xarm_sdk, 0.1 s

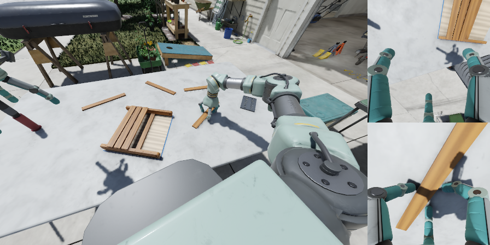R 521 -432 768, 0 0 -100, -90 -43 0, 59, tips 0 -38 140, 33 19 139, -33 19 139. L 553 281 1098, 0 0 -100, 0 -100 0, 142, tips 0 82 147, 71 -41 147, -71 -41 147. Base. Head -27 51. Camera 95 -35 1359, 56 -29 -77, -45 -89 0
right.set_servo_cartesian([521.0, -431.7, 768.0, 179.8, 0.1, -64.3])
right.set_gripper_position(356)
right.move_thumb(0.0, -38.0, 139.6)
right.move_index(32.6, 18.7, 139.5)
right.move_middle(-32.7, 18.7, 139.3)
left.set_servo_cartesian([553.1, 281.2, 1097.7, 179.9, 0.2, 0.1])
left.set_gripper_position(850)
left.move_thumb(0.0, 82.0, 146.6)
left.move_index(71.1, -41.0, 146.5)
left.move_middle(-71.1, -41.0, 146.5)
base.move(0.0, 0.0, 0.0)
head.move(-26.8, 50.5)

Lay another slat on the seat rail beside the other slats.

right.set_servo_cartesian([520.6, -432.1, 767.4, 179.7, 0.1, -64.3])
right.set_gripper_position(337)
right.move_thumb(0.0, -35.2, 138.6)
right.move_index(31.6, 17.7, 139.5)
right.move_middle(-31.7, 17.7, 139.3)
left.set_servo_cartesian([552.8, 281.3, 1097.9, 179.9, 0.2, 0.1])
base.move(0.1, 0.1, 0.0)
head.move(-26.6, 50.5)
